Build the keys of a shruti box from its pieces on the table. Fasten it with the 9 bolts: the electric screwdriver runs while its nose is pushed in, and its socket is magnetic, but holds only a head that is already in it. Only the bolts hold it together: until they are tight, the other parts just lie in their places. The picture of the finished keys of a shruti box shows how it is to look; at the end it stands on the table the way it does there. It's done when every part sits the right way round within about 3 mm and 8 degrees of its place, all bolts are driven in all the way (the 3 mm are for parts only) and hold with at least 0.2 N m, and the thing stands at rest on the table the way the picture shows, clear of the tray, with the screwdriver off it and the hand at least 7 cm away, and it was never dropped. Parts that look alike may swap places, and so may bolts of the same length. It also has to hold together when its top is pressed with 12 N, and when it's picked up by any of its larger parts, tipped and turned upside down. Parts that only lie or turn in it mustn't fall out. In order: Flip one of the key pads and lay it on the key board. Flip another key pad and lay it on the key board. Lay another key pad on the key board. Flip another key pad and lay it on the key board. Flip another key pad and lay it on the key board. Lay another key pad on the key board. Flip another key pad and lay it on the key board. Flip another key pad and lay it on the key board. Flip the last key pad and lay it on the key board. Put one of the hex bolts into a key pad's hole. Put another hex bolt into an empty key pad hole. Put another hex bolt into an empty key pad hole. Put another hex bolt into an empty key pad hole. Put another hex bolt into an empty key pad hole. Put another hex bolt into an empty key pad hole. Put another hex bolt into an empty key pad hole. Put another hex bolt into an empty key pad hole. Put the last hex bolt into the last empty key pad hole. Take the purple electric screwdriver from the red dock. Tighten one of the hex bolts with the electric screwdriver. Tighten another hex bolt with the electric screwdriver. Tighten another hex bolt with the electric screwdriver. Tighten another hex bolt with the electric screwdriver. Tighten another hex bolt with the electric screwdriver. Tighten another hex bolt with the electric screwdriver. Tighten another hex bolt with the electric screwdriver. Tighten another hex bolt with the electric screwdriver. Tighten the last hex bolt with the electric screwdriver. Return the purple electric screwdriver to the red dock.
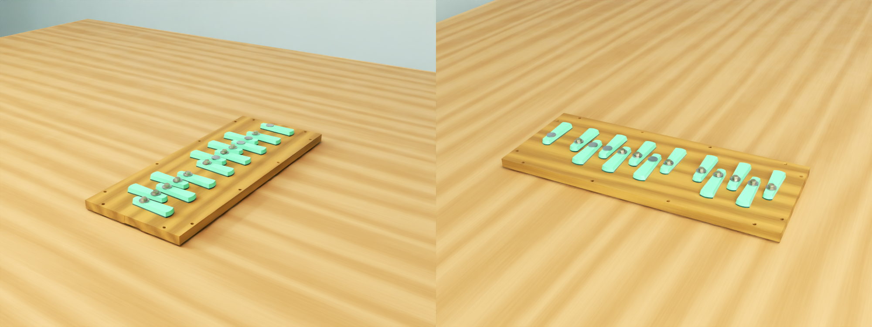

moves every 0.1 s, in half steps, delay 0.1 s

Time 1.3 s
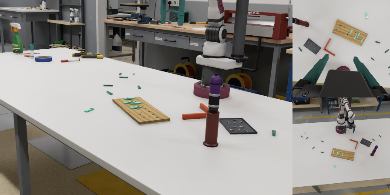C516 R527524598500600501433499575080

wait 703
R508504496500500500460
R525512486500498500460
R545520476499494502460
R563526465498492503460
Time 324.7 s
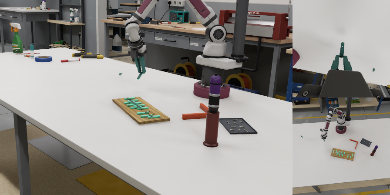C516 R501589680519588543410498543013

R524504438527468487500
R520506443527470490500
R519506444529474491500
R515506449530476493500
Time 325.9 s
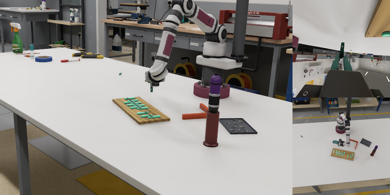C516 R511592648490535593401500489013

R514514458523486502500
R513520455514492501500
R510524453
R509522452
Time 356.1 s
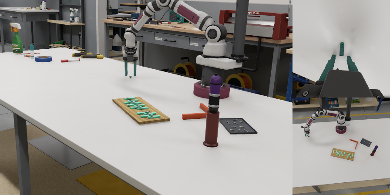C516 R483608753500594534400499501036

R500482500
hold
R500498500
hold
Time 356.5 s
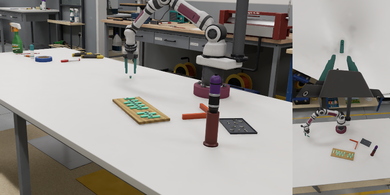C516 R483605753500594534400500501036

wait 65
R500498500500500500488
R500490500
R500482500
R501478498496498499500
R501476498490498500500
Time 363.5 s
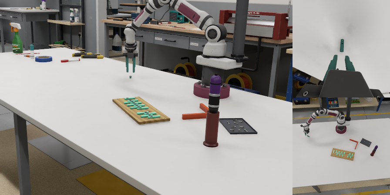C516 R483603753500594534400499501024

R500480500480500500500
R498490499473498500500
R500496497470498500500
R500500497467498501500
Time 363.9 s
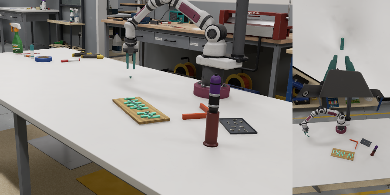C516 R483599753500598521400500499024

R497500498467498501500
R498504496467498501500
R500518497469496502500
R500532500474498501500
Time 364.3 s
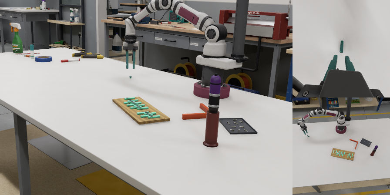C516 R483599752500600496400500498024

R500536500484500501500
R498534499
R500520500497500500500
hold
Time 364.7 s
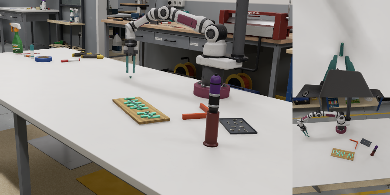C516 R483606752500599483400500497024

hold
hold
hold
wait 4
R499506502
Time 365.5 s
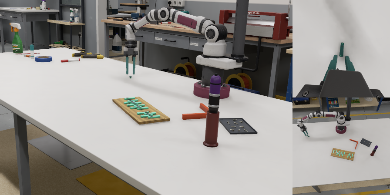C516 R483607752500598483400500497024

R497514500
R500514500
R500506500502500501497
R500502500502500501508
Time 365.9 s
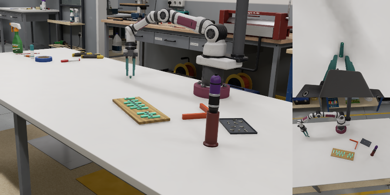C516 R483609752500598483400500497024

hold
R500500500500500500497
hold
hold
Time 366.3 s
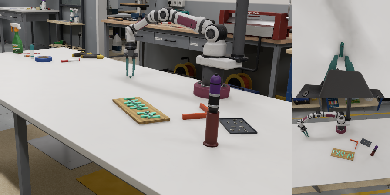C516 R483609752500599483400499497022

R500500500500500500497
hold
R500500500500500500497
hold
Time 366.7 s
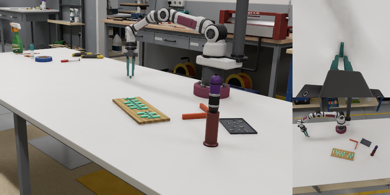C516 R483609752500599483400499497013

R500500500500500500497
hold
hold
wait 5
R500500500500500500511
